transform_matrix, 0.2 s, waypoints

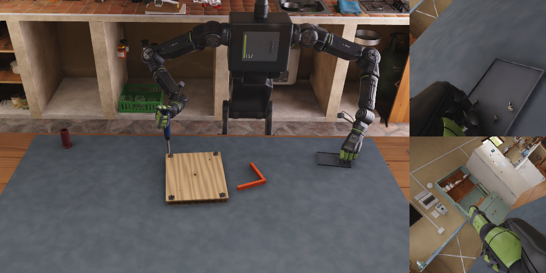R 462 -395 253, 94 33 -5, 34 -93 16, 0, tips 65 95 80, 22 43 68, 5 42 71, -11 40 72, -29 44 71. L 373 394 0, 0 -6 -100, -83 56 -3, 0, tips 18 -36 106, 18 -58 108, 7 -44 74, -9 -40 66, -21 -39 59. Base. Camera 1916 -252 1201, -82 0 -57, 0 100 1
right matrix: -0.011 0.335 0.942 0.462 0.169 -0.928 0.332 -0.395 0.986 0.163 -0.046 0.253; gripper: 0.000; thumb: 0.065 0.095 0.080; index: 0.022 0.043 0.068; middle: 0.005 0.042 0.071; ring: -0.011 0.040 0.072; little: -0.029 0.044 0.071
left matrix: -0.560 -0.829 0.000 0.373 -0.828 0.559 -0.055 0.394 0.046 -0.031 -0.998 0.000; gripper: 0.000; thumb: 0.018 -0.036 0.106; index: 0.018 -0.058 0.108; middle: 0.007 -0.044 0.074; ring: -0.009 -0.040 0.066; little: -0.021 -0.039 0.059
base: 0.000 0.000 0.000

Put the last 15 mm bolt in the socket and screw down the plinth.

right matrix: -0.005 0.336 0.942 0.462 0.170 -0.928 0.332 -0.395 0.985 0.161 -0.053 0.253; thumb: 0.064 0.095 0.079; index: 0.022 0.044 0.065; middle: 0.005 0.043 0.067; ring: -0.012 0.041 0.068; little: -0.029 0.044 0.069
left matrix: -0.630 -0.777 -0.003 0.371 -0.775 0.628 -0.067 0.394 0.054 -0.040 -0.998 0.000; index: 0.018 -0.057 0.108; middle: 0.006 -0.044 0.074
